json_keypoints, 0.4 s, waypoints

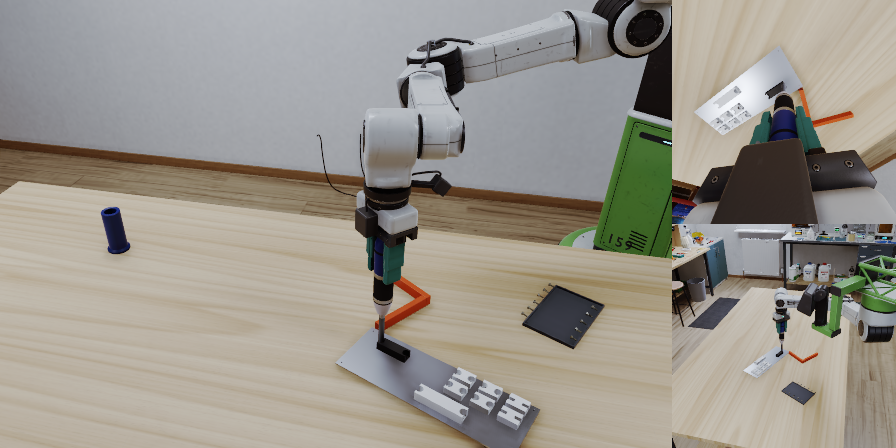R 931 -31 175, 0 1 -100, -19 -98 -1, 33. Base. Camera 1478 479 721, -56 -64 -53, -75 66 0
{"arm": {"points": [931.2, -31.8, 294.9, 936.2, -4.5, 175.2, 925.9, -56.5, 174.7]}, "base": [0.0, 0.0, 0.000]}

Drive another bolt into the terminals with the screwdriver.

{"arm": {"points": [958.3, -159.6, 266.1, 950.7, -90.3, 166.8, 943.1, -121.0, 152.1]}}
